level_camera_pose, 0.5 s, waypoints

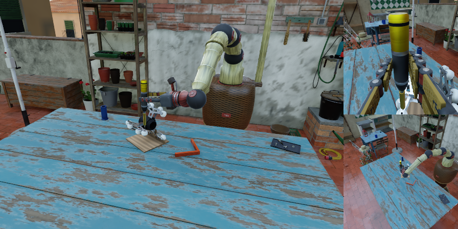R -119 367 1012, -82 20 54, 56 0 83, 30. Base. Camera 664, 1 41 91, 100 -2 0
R470592503418520554556500583030 B500500500

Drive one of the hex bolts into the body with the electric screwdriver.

R470592503418520554556500583000
